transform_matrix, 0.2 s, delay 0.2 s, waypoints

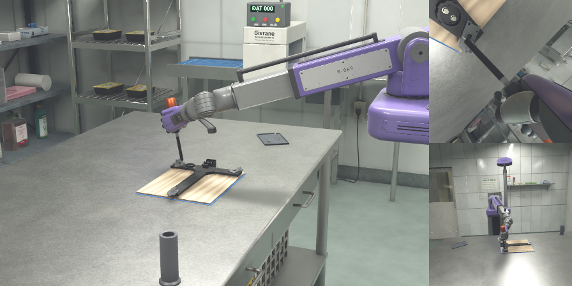R 815 19 141, 46 -86 -21, 75 50 -43, 0, tips 36 65 102, 19 31 74, 6 29 74, -8 25 70, -20 27 71. Base. Camera -70 1789 652, 37 -89 -28, -92 -38 -1
matrix: -0.479 0.749 0.458 0.815 -0.038 0.503 -0.863 0.019 -0.877 -0.431 -0.213 0.141; gripper: 0.000; thumb: 0.036 0.065 0.102; index: 0.019 0.031 0.074; middle: 0.006 0.029 0.074; ring: -0.008 0.025 0.070; little: -0.020 0.027 0.071
base: 0.000 0.000 0.000

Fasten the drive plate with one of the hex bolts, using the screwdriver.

matrix: -0.320 0.812 0.487 0.790 -0.063 0.495 -0.867 0.023 -0.945 -0.308 -0.107 0.148; thumb: 0.034 0.068 0.100; index: 0.020 0.030 0.070; middle: 0.005 0.029 0.073; ring: -0.009 0.028 0.052; little: -0.018 0.027 0.050
